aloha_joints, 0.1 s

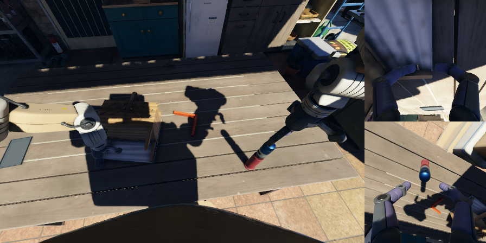R joints 118 48 -119 127 -71 8 46, 321 -304 260, 3 2 -100, -50 87 0, 61, tips 0 -39 146, 0 39 147. L joints 71 32 -117 82 -60 -24 136, 364 359 10, 7 26 -96, -99 12 -4, 38, tips 0 28 131, 0 -27 131. Torso joints 581. Base. Head 0 55. Camera 90 0 680, 57 0 -82, 0 -100 0
[1.237, 0.559, -2.046, 1.431, -1.048, -0.417, 2.378, 0.30, 0.000, 0.028, 0.131, 0.000, -0.027, 0.131, 2.055, 0.839, -2.081, 2.223, -1.246, 0.137, 0.809, 0.49, 0.000, -0.039, 0.146, 0.000, 0.039, 0.147, 0.581, 0.000, 0.000, 0.000, 0.000, 0.959]

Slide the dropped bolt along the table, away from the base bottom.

[1.249, 0.566, -2.040, 1.442, -1.063, -0.413, 2.381, 0.25, 0.000, 0.025, 0.130, 0.000, -0.024, 0.130, 2.055, 0.839, -2.081, 2.223, -1.246, 0.137, 0.810, 0.49, 0.000, -0.039, 0.146, 0.000, 0.039, 0.147, 0.581, 0.000, 0.000, 0.000, 0.000, 0.958]
